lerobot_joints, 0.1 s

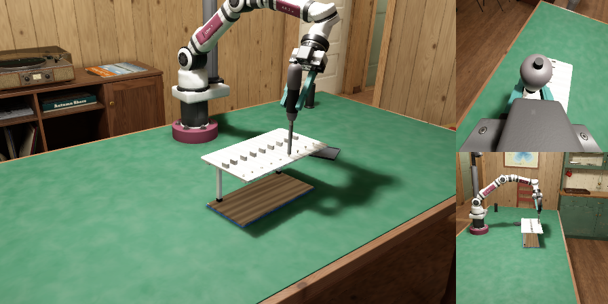R joints -11 43 58 -69 90 65, 552 -49 276, 22 -61 -76, -94 -34 0, 29. Camera 1231 -710 570, -75 52 -41, 57 82 0
{"j1.pos": -11.4, "j2.pos": 43.3, "j3.pos": 58.4, "j4.pos": -68.5, "j5.pos": 89.9, "j6.pos": 64.7, "grip.pos": 37}

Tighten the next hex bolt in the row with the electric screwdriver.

{"j1.pos": -11.4, "j2.pos": 43.4, "j3.pos": 59.2, "j4.pos": -68.3, "j5.pos": 89.0, "j6.pos": 65.7, "grip.pos": 0}
